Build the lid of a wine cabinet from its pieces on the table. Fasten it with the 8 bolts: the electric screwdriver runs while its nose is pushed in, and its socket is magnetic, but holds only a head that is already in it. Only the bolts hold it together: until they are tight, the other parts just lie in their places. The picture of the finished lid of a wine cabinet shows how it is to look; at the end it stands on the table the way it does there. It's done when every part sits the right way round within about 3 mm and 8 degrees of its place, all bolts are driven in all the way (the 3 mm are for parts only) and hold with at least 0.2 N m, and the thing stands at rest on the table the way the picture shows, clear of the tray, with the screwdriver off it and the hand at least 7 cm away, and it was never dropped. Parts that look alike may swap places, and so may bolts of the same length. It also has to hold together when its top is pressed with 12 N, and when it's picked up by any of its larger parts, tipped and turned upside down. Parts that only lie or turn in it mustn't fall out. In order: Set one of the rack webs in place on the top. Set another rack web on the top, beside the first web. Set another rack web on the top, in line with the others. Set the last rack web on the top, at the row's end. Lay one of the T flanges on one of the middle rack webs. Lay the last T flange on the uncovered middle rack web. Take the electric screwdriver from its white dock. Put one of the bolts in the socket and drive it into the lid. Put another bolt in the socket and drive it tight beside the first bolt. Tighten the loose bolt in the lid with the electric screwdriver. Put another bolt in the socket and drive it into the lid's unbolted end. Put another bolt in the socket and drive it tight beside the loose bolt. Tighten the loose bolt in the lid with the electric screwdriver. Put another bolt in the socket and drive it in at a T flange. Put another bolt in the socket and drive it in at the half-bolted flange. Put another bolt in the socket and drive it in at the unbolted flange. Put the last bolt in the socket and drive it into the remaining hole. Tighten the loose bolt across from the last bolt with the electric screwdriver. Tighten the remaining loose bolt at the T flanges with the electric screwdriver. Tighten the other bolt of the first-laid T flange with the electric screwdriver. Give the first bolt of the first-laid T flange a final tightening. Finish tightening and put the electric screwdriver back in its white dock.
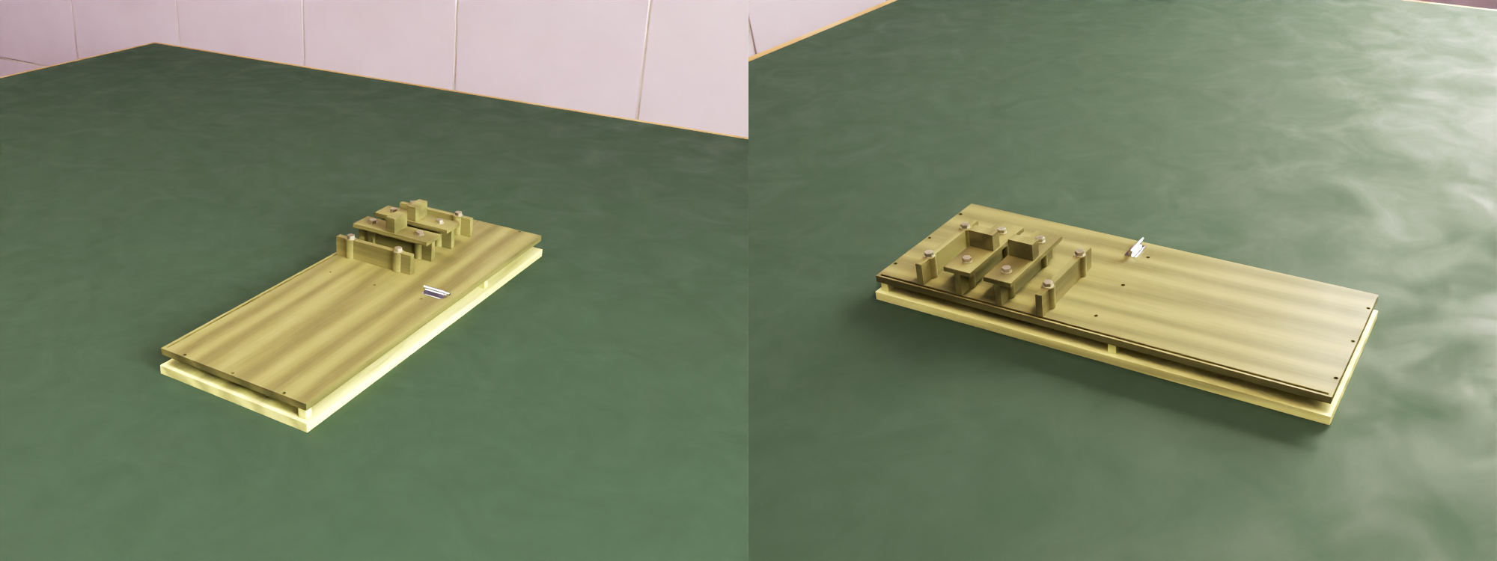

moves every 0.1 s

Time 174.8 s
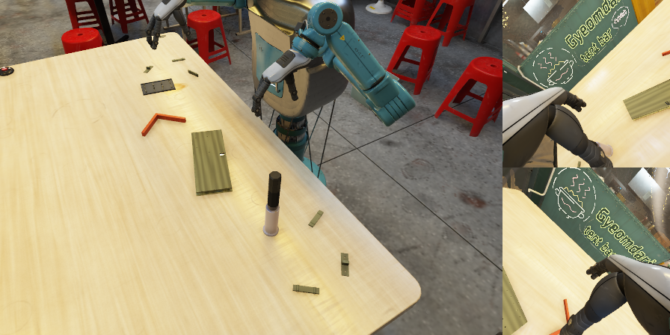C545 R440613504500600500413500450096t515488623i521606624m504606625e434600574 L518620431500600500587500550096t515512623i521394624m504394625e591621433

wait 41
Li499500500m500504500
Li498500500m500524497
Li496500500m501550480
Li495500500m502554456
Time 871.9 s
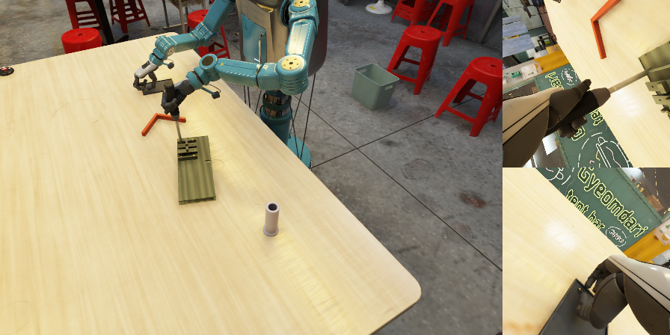C545 R381708583489599495409488459004t517534607i518561608m506543574e445674659 L431664478469540414591485460000t567405578i521469573m505471563e533628480

L496498525482500497500e476505507
R500502500 L496499525482500497500
L496500525483500497500
L496501525483500497500
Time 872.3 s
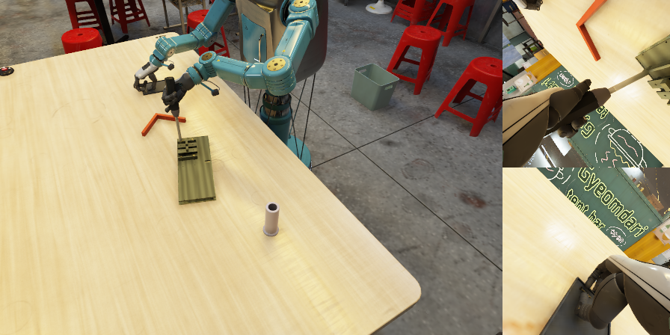C545 R381709583489599495409488459003t517534607i518561608m506543574e445674659 L429663487470519407590472466000t567405578i521469573m505471563e524630483

L496502524484500497500
L496502521486499498500
L497501516489499498500
L498499511493500499500
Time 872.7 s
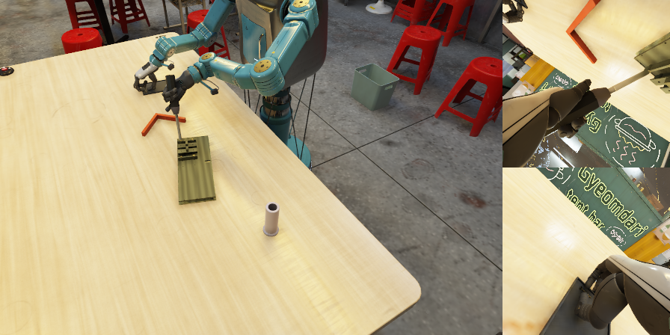C545 R381709584489599495409488459003t517534607i518561608m506543574e445674659 L428663495471501404589463472000t567405578i521469573m505471563e515634488

L499496507497500499500
L500493504
L500490504
L500490504
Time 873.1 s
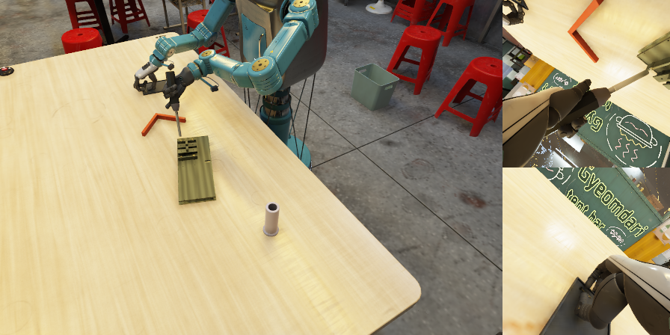C545 R381709584489599495409488459003t517534607i518561608m506543574e445674659 L428660497471500404588462473000t567405578i521469573m505471563e513634489

L499493503
hold
L500499500
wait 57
R500501500
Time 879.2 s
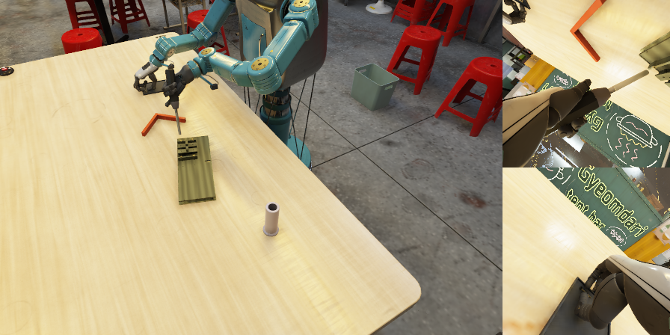C545 R381709584489599495409488459003t517534607i518560608m506543574e445674659 L428659497471500404589462473000t567405578i521469573m505471563e513633489

hold
R501502501
R503503501
R504503502501500500500
R505503502
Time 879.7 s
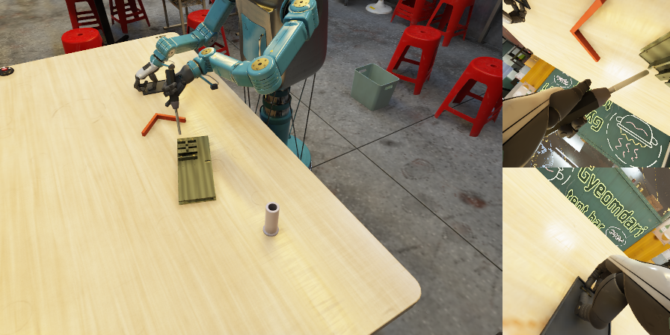C545 R381709584489599495410488459003t517534607i518561608m506543574e445674659 L428659497471500404589462473000t567405578i521469573m505471563e513633489

R504502502t500504500i500495501
R503502502
Ri501495500
Rt500501500i501494499
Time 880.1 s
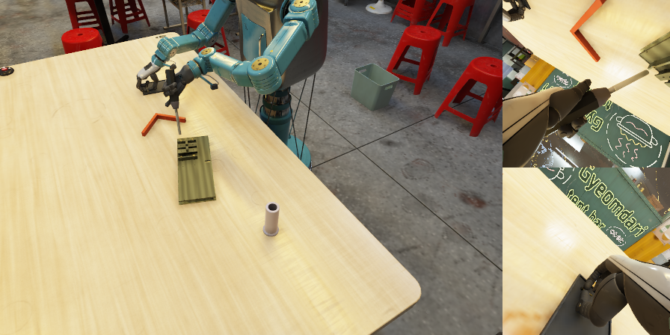C545 R383709584489599495409488459000t518538606i518556608m506543574e446675660 L428659497471500404589462473000t567405578i521469573m505471563e513633489

R500499501t500501500
hold
R500500500t500498501i500499500
R500503500t500501499i500498499m500500499
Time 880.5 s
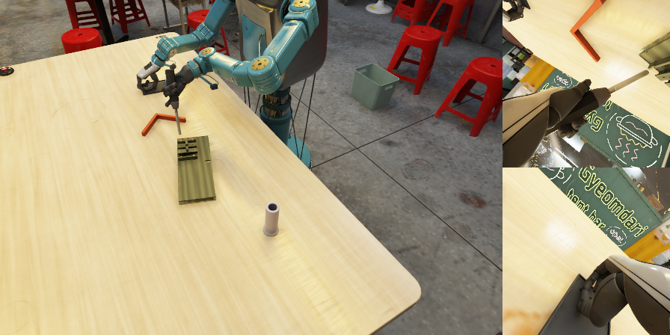C545 R383709585489599495409488459000t518538606i519552608m506543574e446675660 L428659497471500404589462473000t567405578i521469573m505471563e513633489

Rt500502498i500497498m500500497
hold
R501502500t501503499i501497498m500500497
Rm500500497e515509489
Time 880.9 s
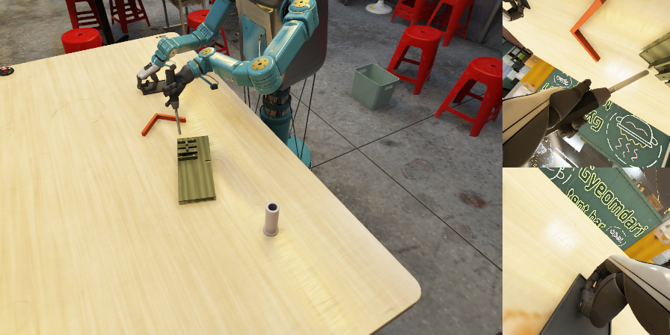C545 R383709585489599495409488459000t518539605i519552607m507543571e446675660 L428659497471500404589462473000t567405578i521469573m505471563e513633489

Rm500500497
Rm500500497
Rt500502500m500500497
Rm500501498
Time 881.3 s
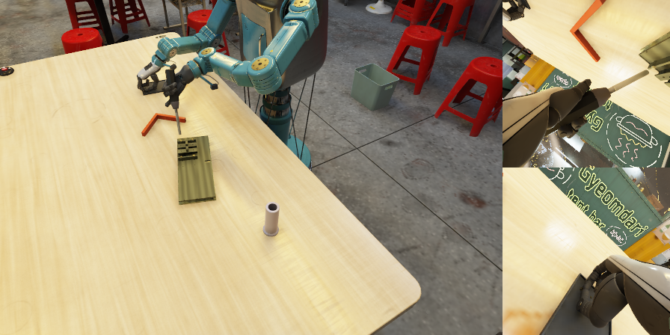C545 R383709584489599495409488459000t518539605i520552607m507544567e450677657 L428659497471500404589462473000t567405578i521469573m505471563e513633489

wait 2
Rm500500499
R500501500
R500499501
R499496501
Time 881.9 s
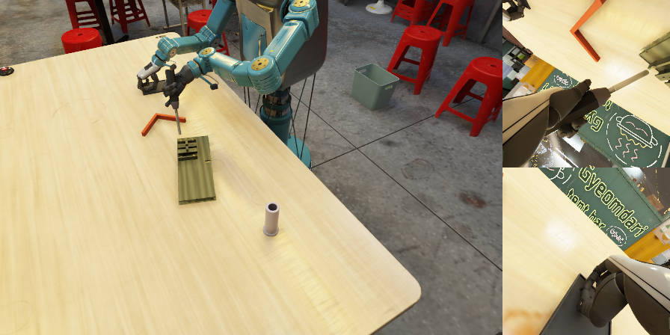C545 R383709585489599495409488459000t518539605i520552607m507544565e450677657 L428659497471500404589462473000t567405578i521469573m505471563e513633489

R499493501
R500490500
R501489500
R500492499
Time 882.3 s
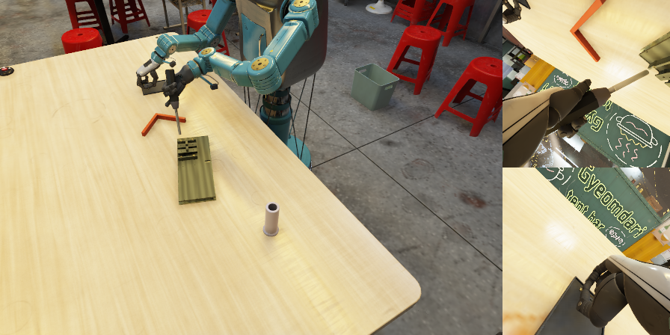C545 R383705585489599495409488459000t518539606i520552607m507544565e449677657 L428659497471500404589462473000t567405578i521469573m505471563e513633489

hold
hold
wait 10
Rt501503499
Ri500497499
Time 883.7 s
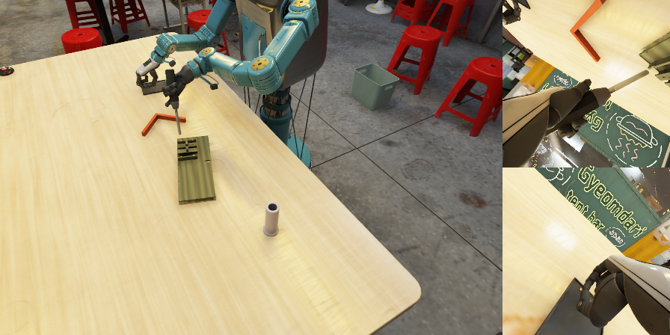C545 R383705585489599495409488459000t518539606i520552607m507544565e449676657 L428659497471500404589462473000t567405578i521469573m505471563e513633489

hold
hold
Ri501496497
Rt501504498m500501499
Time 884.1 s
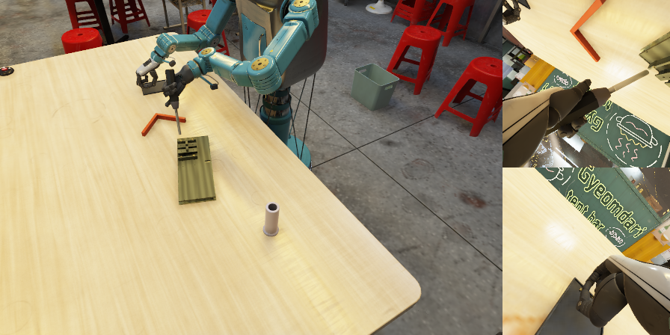C545 R383705585489599495409488459000t518539606i519552608m507544565e449676657 L428659497471500404589462473000t567405578i521469573m505471563e513633489

Rm500501498
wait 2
Rm500500499
Rt500504498
hold
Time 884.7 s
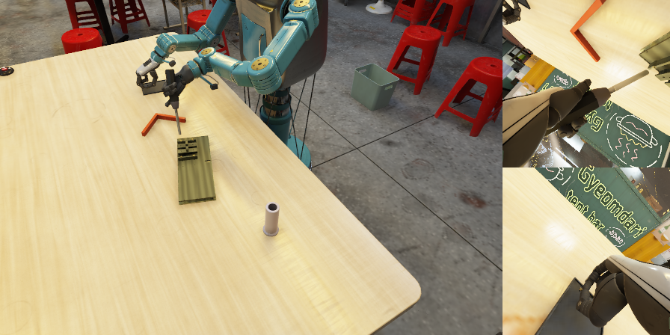C545 R383705585489599495409488459000t518539606i520551608m507545563e449676657 L428659497471500404589462473000t567405578i521469573m505471563e513633489

hold
R500499501i500496498 L500499500
R500493501498499498500 L500495500
R501488500495498496500 L500489500
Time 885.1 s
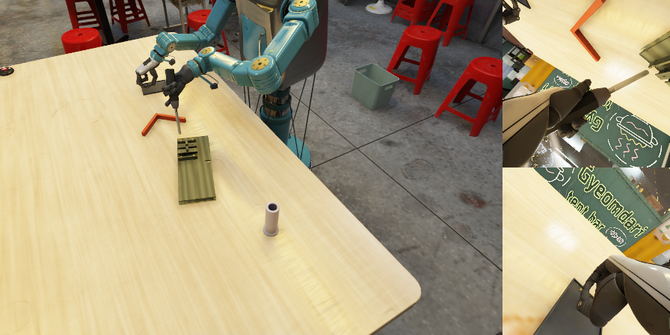C545 R383703585491599493410489459000t518539606i519551608m507545563e448676657 L428658497471500404588462473000t567405578i521469573m505471563e513633489

R501486499492497494500 L501482498503499502500e501489496
R501488498491496492500 L502478496506498503500
R501490498490496491500 L502477498509498505500
R503493496490496491500 L502479502511497506500
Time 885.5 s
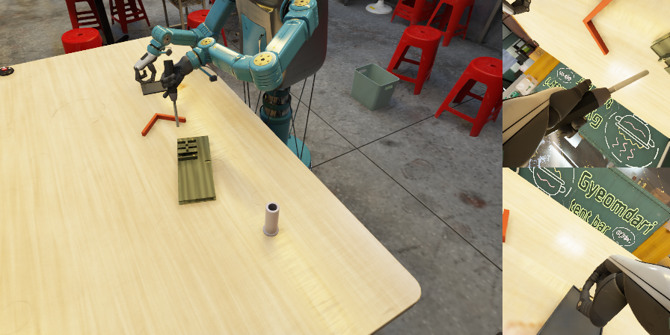C545 R384699583503598480411494455000t518539606i519551608m507545563e446675659 L428650496473507404591470472000t567405578i521469573m505471563e514629487

R504495496490496491500 L501482506512497506500
R504496496490495491500 L500485508512497506500
R505497496490495490500 L499488510512497507500
R506498495490496490500 L499491512512496507500
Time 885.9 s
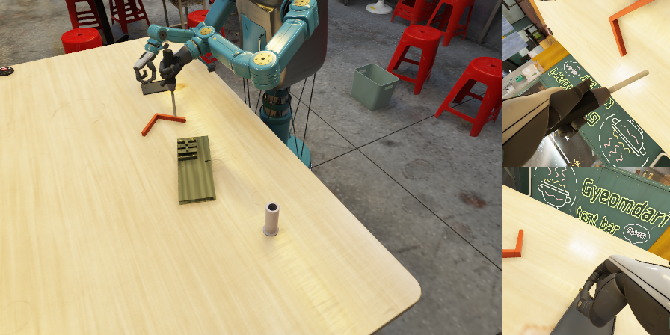C545 R387697581518593467414499450000t518539606i519551608m507545563e446674660 L428644500476520405595484472000t567405578i521469573m505471563e513628487

R505499494489496491500 L499493514512496507500
R506501494489496491500 L499494515512497506500
R506501494490496491500 L499496516512497506500
R507501494490496491500 L499498517512497506500e491503507
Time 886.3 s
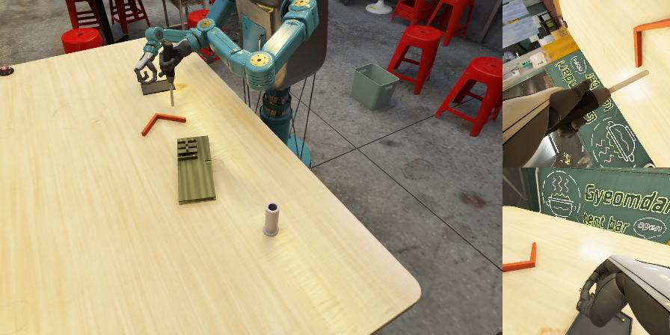C545 R390697578532584456417502445000t518539606i519551608m507545563e446675660 L428643506478534409597497475000t567405578i521469573m505471563e509630490

R507500493490496491500 L499500518512497507500
R507501492490496491500 L499501518512497507500
R506502492490496491500 L499503518512497506500
R506503493489496491500 L497505518512497506500
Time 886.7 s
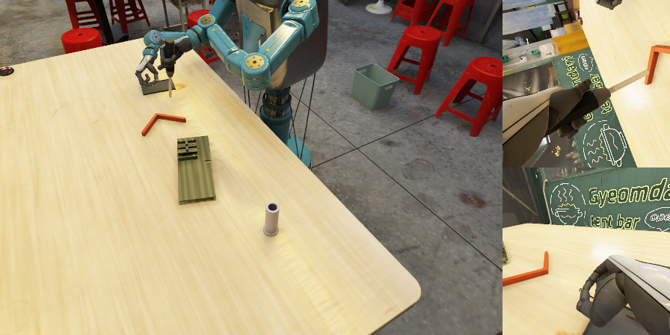C545 R393697574545572447421505439000t518539606i519551608m507545563e447675659 L427644514477547415597510480000t567405578i521469573m505471563e506633493

R507503492489495491500 L497507518512497507500
R508503492490495491500 L498508518512496507500
R509502491490496491500 L498510518512497506500
R509503491490496491500 L497512518512497506500
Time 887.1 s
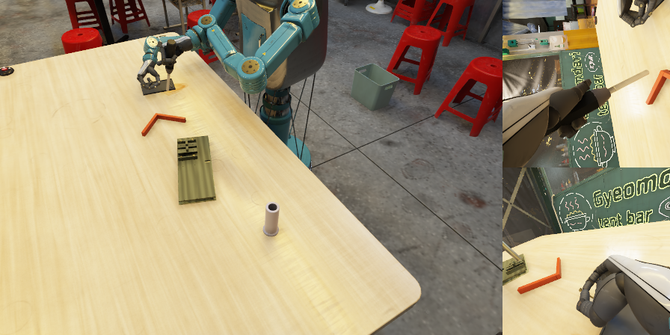C545 R397697570557556440425505434000t518539606i519551608m507545563e447675655 L426649522476559422597522487000t567405578i521469573m505471563e503639498

R509503491490496490500 L497515518512497507500
R509503491490496491500 L498517517512497507500e498515510
R510503490490496491500e498498491 L498519515511497506500
R510503489490496491500 L498520513510497506500
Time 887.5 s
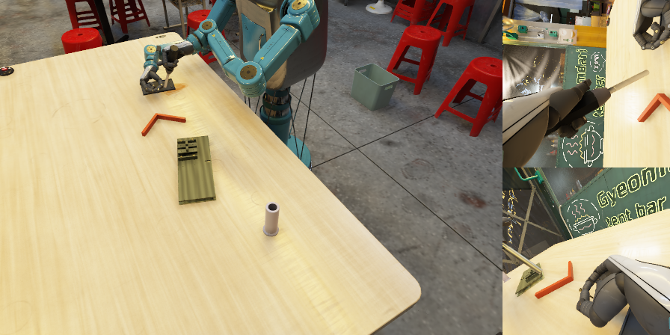C545 R401698566567539437430505429000t518539606i519551608m507545563e447675651 L425657529474568431594533496000t567405578i521469573m505471563e502645502

R510503489490496491500e495496489 L498519510509498505500
R511503489491496491500 L498517506507499504500
R509502490492496492500 L497512504505499502500
R508501492494497494500 L497509505
